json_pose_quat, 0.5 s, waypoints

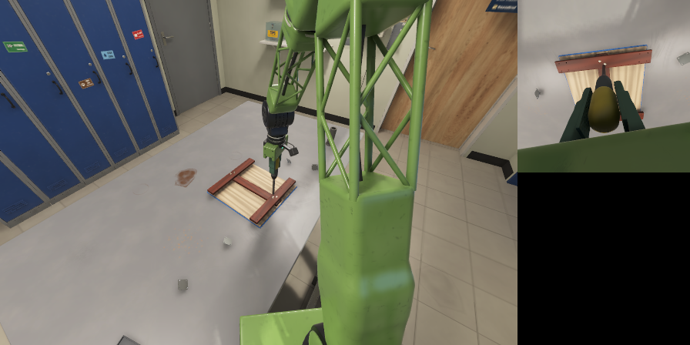R 642 68 199, -1 -1 -100, -82 58 0, 34. Base. Head -5 42. Camera 23 187 748, 74 -7 -67, -9 -100 0
{"arm": {"position": [0.642, 0.068, 0.199], "rotation": [0.006, 0.461, -0.888, 0.003], "gripper": 0.034}, "base": [0.000, 0.000, 0.000], "head": [-0.089, 0.733]}

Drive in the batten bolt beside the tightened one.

{"arm": {"position": [0.638, 0.069, 0.193], "rotation": [0.007, 0.461, -0.887, 0.003], "gripper": 0.022}, "head": [-0.086, 0.734]}
